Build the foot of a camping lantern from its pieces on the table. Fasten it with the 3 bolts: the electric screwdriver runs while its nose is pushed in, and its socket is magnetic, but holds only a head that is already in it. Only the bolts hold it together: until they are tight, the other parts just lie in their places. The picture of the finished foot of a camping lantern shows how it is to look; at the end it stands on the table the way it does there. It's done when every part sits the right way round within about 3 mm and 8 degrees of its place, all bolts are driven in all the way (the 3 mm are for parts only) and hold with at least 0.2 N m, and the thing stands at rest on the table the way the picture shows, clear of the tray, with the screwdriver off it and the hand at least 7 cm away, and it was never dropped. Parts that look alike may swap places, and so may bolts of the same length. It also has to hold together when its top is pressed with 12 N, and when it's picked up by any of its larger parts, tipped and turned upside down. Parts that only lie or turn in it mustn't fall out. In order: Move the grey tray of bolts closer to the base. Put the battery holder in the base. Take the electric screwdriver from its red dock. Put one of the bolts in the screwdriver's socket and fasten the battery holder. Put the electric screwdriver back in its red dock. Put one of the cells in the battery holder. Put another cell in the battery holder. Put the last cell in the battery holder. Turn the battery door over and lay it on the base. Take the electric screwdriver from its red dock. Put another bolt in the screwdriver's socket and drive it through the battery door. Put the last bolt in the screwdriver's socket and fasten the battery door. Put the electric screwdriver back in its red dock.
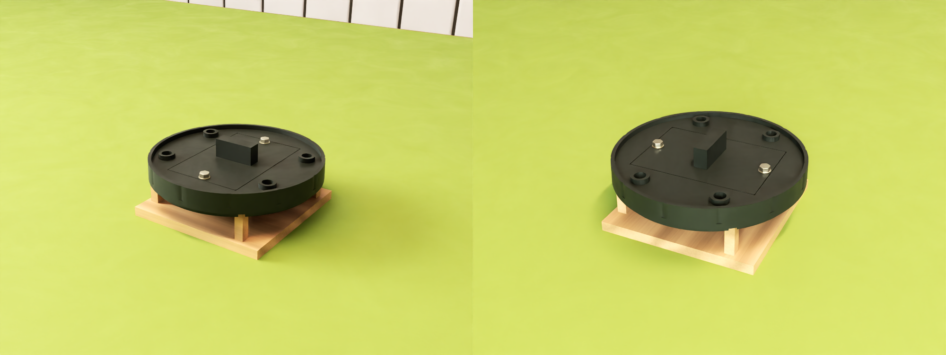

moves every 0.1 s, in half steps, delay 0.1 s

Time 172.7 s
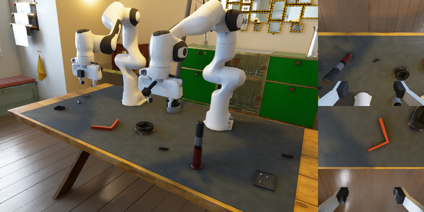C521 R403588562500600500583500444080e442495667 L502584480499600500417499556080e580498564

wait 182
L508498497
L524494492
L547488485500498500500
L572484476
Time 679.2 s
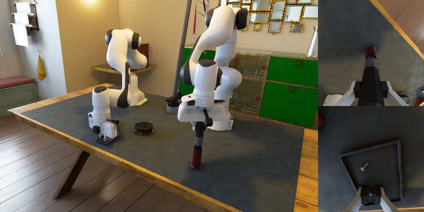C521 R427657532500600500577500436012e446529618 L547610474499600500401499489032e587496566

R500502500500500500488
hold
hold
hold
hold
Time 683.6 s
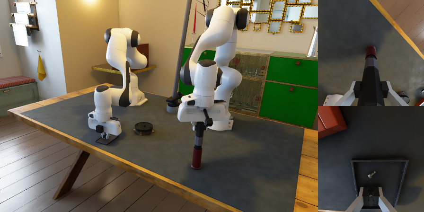C521 R429657536500600501589500455006e445527619 L547610474499600500401499489032e587496566

R500502500500500500506
hold
hold
R500498500
R498492501
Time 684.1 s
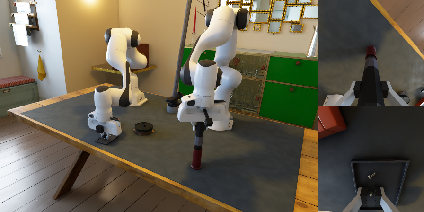C521 R429657536500600501589500455012e445527619 L547610474499600500401499489032e587496566

R497484499
R493480488500500500503
R488480477500500500497
R488488477
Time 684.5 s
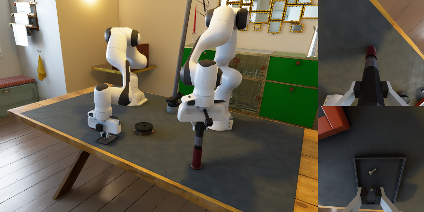C521 R427653533500600500589500455015e444526620 L547610474499600500401499489032e587496566

R492496484
R499500491
R500498496
hold
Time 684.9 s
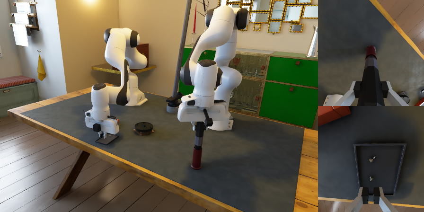C521 R426653531500600501589500455008e444527619 L547610474499600500401499489032e587496566

hold
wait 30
R500502500
R500508500
R500514500
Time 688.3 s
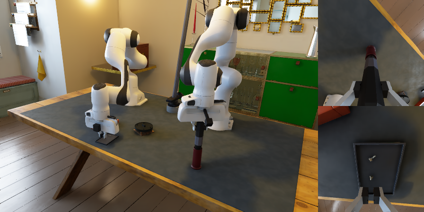C521 R426653531500600500589500455008e444527619 L547610474499600500401499489032e587496566

R500516500
R500512500
R500508500
R500502500
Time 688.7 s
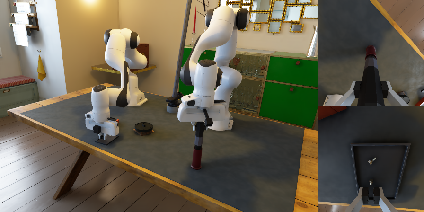C521 R426656531500600500589500455008e444529618 L547610474499600500401499489032e587496566

hold
hold
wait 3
R500504500
R500506500
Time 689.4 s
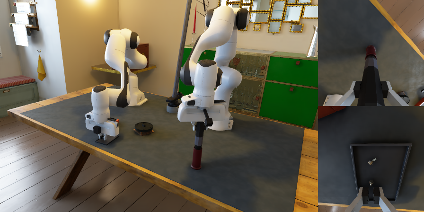C521 R426656531500600500589500455008e444529618 L547610474499600500401499489032e587496566

R500506500
R500504500
hold
hold
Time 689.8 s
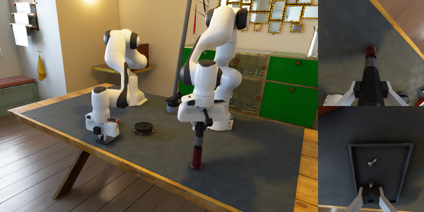C521 R426657531500600500589500455008e444530617 L547610474499600500401499489032e587496566

hold
R500502500500500500492
hold
hold
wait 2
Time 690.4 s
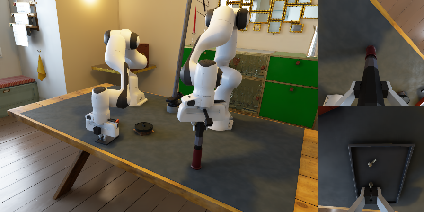C521 R426657531500600500589500455002e444530617 L547610474499600500401499489032e587496566

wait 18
R500496500500500500509
R501484502
R509476506
R527482521
R545494533
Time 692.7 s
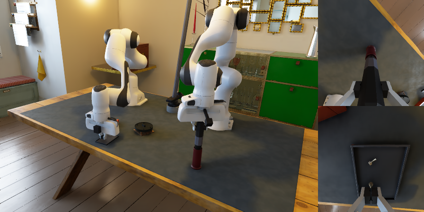C521 R428654532500600500589500455002e445526620 L547610474499600500401499489032e587496566

R552500541
R542502537500500500509 L503500501
R524510523
R508516509
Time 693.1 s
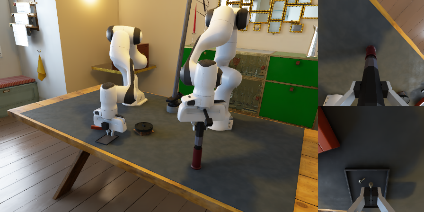C521 R437654540500600500589500455003e448523622 L547610474499600499401499489032e588496566

R501514502502500499500
R502508499
R501504502
R503502505
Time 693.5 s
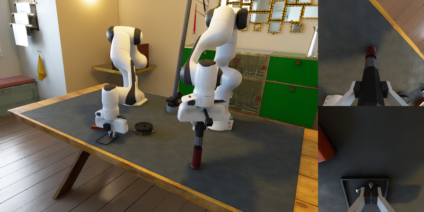C521 R437657541500600501589500455003e448524621 L547610474499600499401498489032e588496566

R502500506
R503498505
R503500505
R504500507
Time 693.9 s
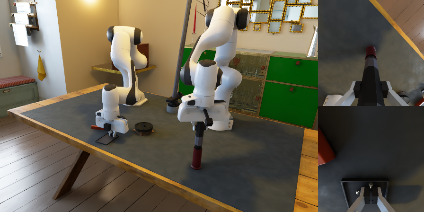C521 R438656541500600500589500455003e448523622 L547610474499600499401498489032e588496566

R504502507
R503502505
hold
hold
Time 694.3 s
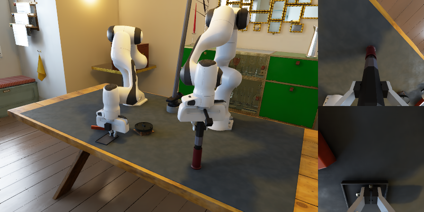C521 R438657542500600500589500455003e448523622 L547610474499600499401498489032e588496566

hold
hold
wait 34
R502500503500500500490
L502492499
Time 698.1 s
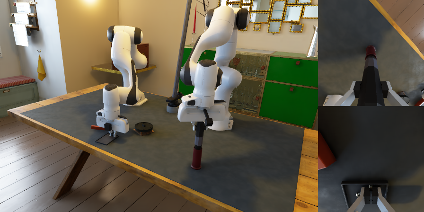C521 R438657542500600500589500455003e448523622 L547610474499600499401498489032e588496566

L502480499
R500500500 L502456499
R498498497 L500430500500500500500
R497486495 L498408501e569492523
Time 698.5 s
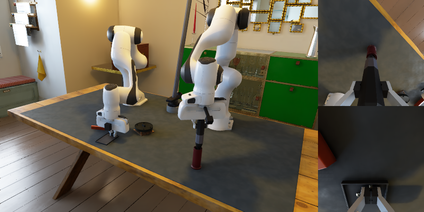C521 R438657542500600500589500455002e448523622 L547604474500600500401500489032e594495568

R498468497 L499398503
R501444502498504497500 L498392504
R505422508495510492500 L493390507
R510422515490522480500e489448554 L474414526
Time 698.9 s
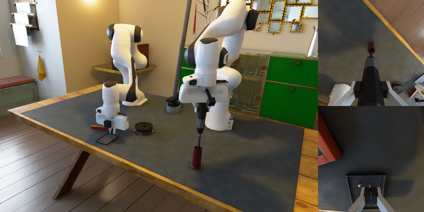C521 R438646543503600498588497452002e448516628 L547581475500600499401500489032e606494574

R518444524485536469500 L449450554
R520472532485544462500 L433484573
R520482535488544458500 L429498578e515502509
R519488533491542456500 L430504580
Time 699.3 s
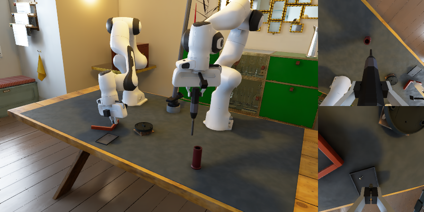C521 R442638548522596485570474434002e442509637 L537575486500600499401500489032e611494577

R520490532492542453500 L427504584
R520488532495542451500 L428504585
R517486532497540450500 L431502581
R516484530500536448500 L430502580
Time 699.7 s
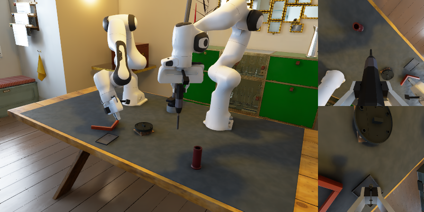C521 R446635555545584469534452419002e437506643 L522576504500600500401500489032e610494579

R516488533501534445500 L426502582
R516488533503532444500 L426502582e479498497
R517486532506528442500 L430502580
R519486533508524441500 L431502579
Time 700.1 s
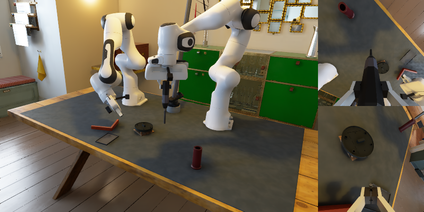C521 R450632562567560455488449415002e433504647 L504577523500600500401500489032e606493579

R517486534508522441500 L431502581
R517488534509520440500 L431502581
R517488534511516439500 L433502582
R516488537513512438500 L432502580
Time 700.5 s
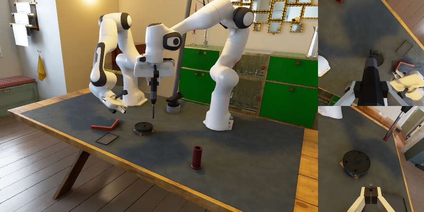C521 R454629569579532448457467416002e426506647 L490578540500600500401500489032e598493580

R515488535514510437500 L432504583
R515502531512506440500 L429506582
R513522525509504450500 L429506582
R509534518505502466500 L430506580
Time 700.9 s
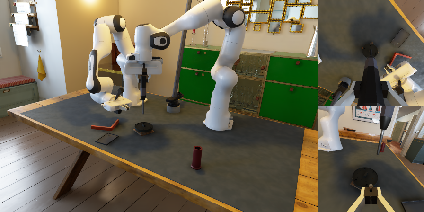C521 R457629575583507445445493417002e415513642 L477579555500600500401500489032e587494581

R504534510 L430504580
R500524504 L434504572
L443504564501502502500
L457502548
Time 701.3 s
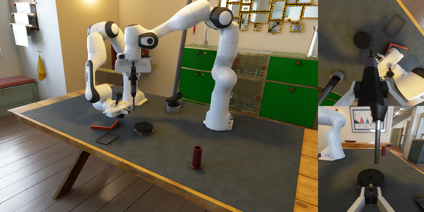C521 R458634577583499444444500417002e410519639 L462581571500600500401500489032e576496584

L471500533
L485500517
hold
hold
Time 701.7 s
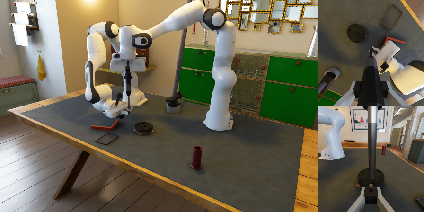C521 R458634577583500444444500417002e410519639 L457581578499600500401499490032e572497584

hold
L500496500
hold
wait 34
R499496498
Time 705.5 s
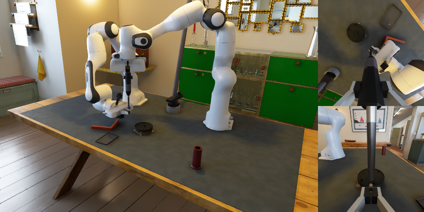C521 R458634577583500444444500417002e410519639 L457581578499600501401499490032e573497584

R499490498
R498486501
R498488501
R498492501
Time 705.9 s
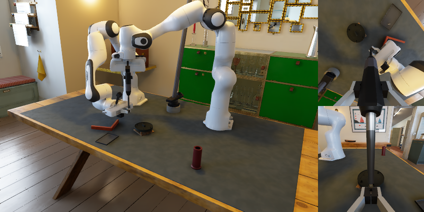C521 R457632577583500444444500417002e412517640 L457581578499600501401499490032e573497584

hold
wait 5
R500498500
R500496500
R500494500
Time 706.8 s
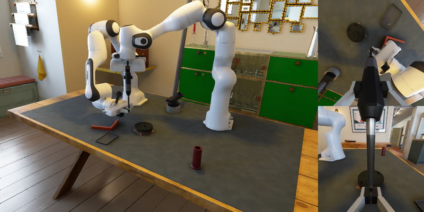C521 R457632577583500444444500417002e412517641 L457581578499600501401499490032e573497584

R500494500
R500494500
R500492500
R502492499
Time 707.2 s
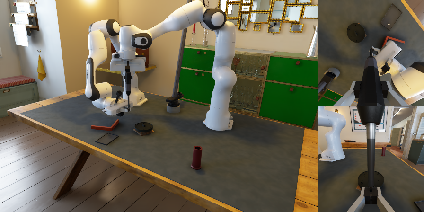C521 R457630577583500444444500417002e413516641 L457581578499600501401499490032e573497584

R502492499
R502492499
R500492500
R500492500
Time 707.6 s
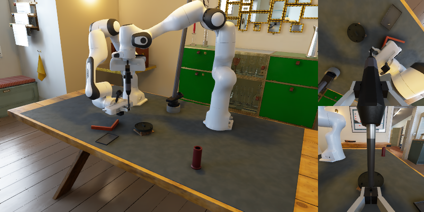C521 R457629577583500444444500417002e413515642 L457580578499600500401499490032e573497584

R500490500
hold
R502494499
hold
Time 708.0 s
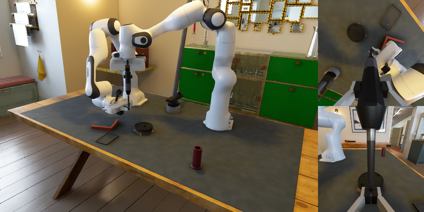C521 R457628577583500444444500417002e414514643 L457580578499600501401499490032e573497584

hold
R500498500
R500500500
R500504500
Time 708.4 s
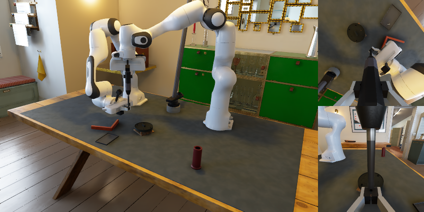C521 R457629577583500444444500417002e414514642 L457580578499600501401499490032e573497584

R500506500
R499506498
hold
R500500500
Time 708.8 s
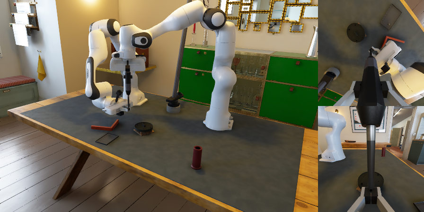C521 R457630577583500444444500417001e413515642 L457581577499600500401499490032e573497584

hold
hold
hold
hold
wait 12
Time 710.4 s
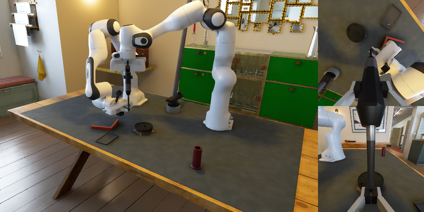C521 R457630577583500444444500417001e413515642 L457581578499600500401499490032e573497584

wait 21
R500500500502500499515
R500500500502500499513
hold
L500500500
hold
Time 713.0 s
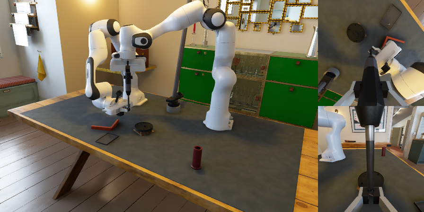C521 R457630577583500444444501417014e413515642 L457581578499600500401499490032e573497584

hold
L505498492
L514502482
R505504497501502502503 L532510461
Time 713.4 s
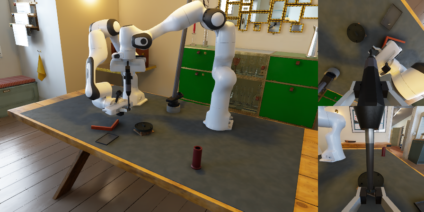C521 R457630577583500444444501417014e413515642 L458582577499600500401499490032e574497584

R514508491504506507500 L550518440
R528516485509514511512 L561524428
R543522478515522516500 L563528427
R553528476520526521510 L551536442
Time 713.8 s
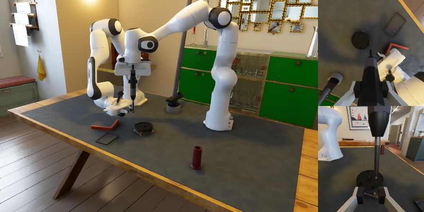C521 R461632574579507439439501421026e417514640 L468586564499600501401499490032e581495582

R557530474521528522500 L533544463
R553532476520528521506 L517544482
R550532478519526519500 L506536494
R540532482514520515500 L500522500
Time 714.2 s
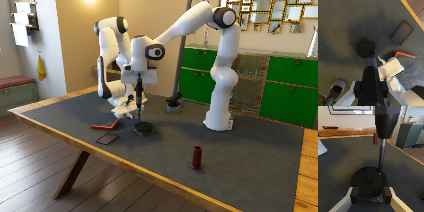C521 R472639569563526427424501435042e427512637 L475595557499600500401499490032e581495581

R530532484508512509500
R516528485505506504500 L498498501
R510522489
R506514494500500500505
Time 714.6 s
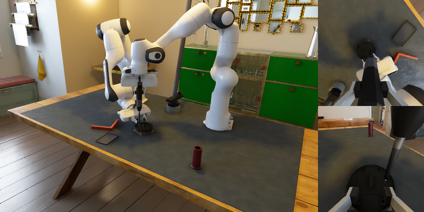C521 R478645566556534424419500441042e428516632 L475597557499600500401499490032e580495581

R503508498500500500500
R500504500
R500504500
R500504500500500500497
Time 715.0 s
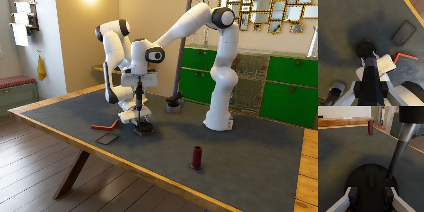C521 R478647565556534424419500441047e428518630 L475597557499600500401499490032e580495581

R500504500
hold
R500504500
hold
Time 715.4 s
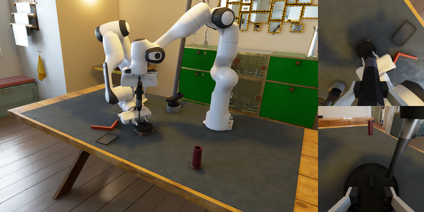C521 R478647565556533424419500441044e428518630 L475597557499600500401499490032e580495581

hold
hold
hold
hold
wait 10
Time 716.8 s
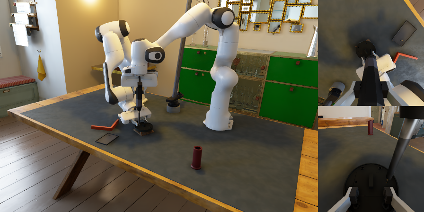C521 R478647565556533424419500441044e428518630 L475597557499600500401499490032e580495581

hold
hold
hold
hold
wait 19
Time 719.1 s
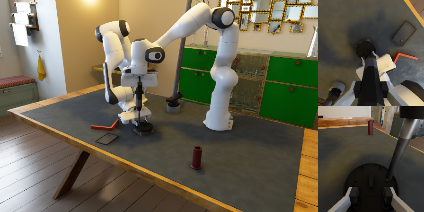C521 R478647565556533424419500441044e428518630 L475597557499600500401499490032e580495581

hold
hold
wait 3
L501502497
L500508496
